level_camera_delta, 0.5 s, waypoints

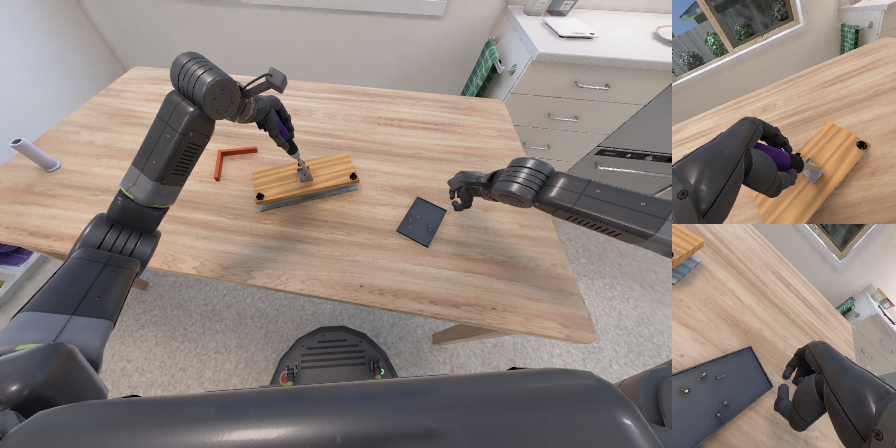R 325 498 382, -1 100 0, 7 0 100, 1, tips 17 36 106, 18 59 108, 7 44 74, -10 40 66, -21 39 60. L -119 357 467, 28 96 4, -5 6 -100, 23, tips 15 -26 124, 23 -63 125, 6 -65 125, -10 -42 57, -22 -42 51. Base. Head -3 53. Camera 555, 0 85 53, 100 0 0

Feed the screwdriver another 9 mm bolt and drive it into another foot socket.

R500500500500500500501t500500500i500500500m500500500r500500500l500500500 L489486497500500494485t500478493i498511496m499513494r500499499l501501500 B500500500
